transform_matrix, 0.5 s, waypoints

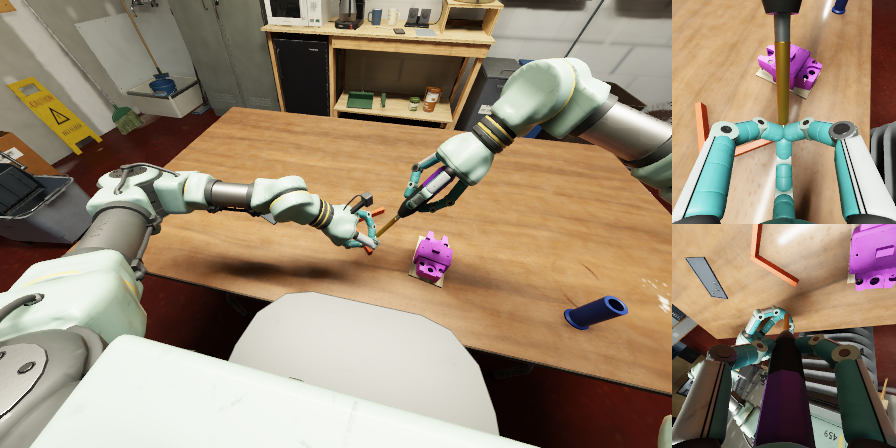R 455 -71 232, -19 52 -83, -85 -52 -13, 25, tips 0 -19 145, 19 12 145, -17 10 145. L 430 -5 106, 22 -73 -64, -73 -56 39, 0, tips 0 7 133, 7 -5 133, -6 -4 132. Base. Camera 101 16 560, 61 14 -78, 22 -98 0
right matrix: 0.496 -0.846 -0.194 0.455 -0.680 -0.518 0.519 -0.071 -0.539 -0.126 -0.833 0.232; gripper: 0.025; thumb: 0.000 -0.019 0.145; index: 0.019 0.012 0.145; middle: -0.017 0.010 0.145
left matrix: 0.645 -0.730 0.224 0.430 -0.383 -0.563 -0.733 -0.005 0.661 0.387 -0.643 0.106; gripper: 0.000; thumb: 0.000 0.007 0.133; index: 0.007 -0.005 0.133; middle: -0.006 -0.004 0.132
base: 0.000 0.000 0.000

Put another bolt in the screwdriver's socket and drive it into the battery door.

right matrix: 0.498 -0.846 -0.193 0.453 -0.680 -0.519 0.519 -0.076 -0.539 -0.127 -0.833 0.248; gripper: 0.011; thumb: 0.002 0.003 0.134; index: -0.014 -0.008 0.120; middle: 0.013 -0.003 0.125
left matrix: 0.645 -0.730 0.224 0.430 -0.383 -0.563 -0.733 -0.004 0.661 0.387 -0.643 0.105; thumb: 0.000 0.003 0.130; index: 0.000 -0.001 0.129; middle: 0.000 0.000 0.128
base: 0.000 -0.001 0.000
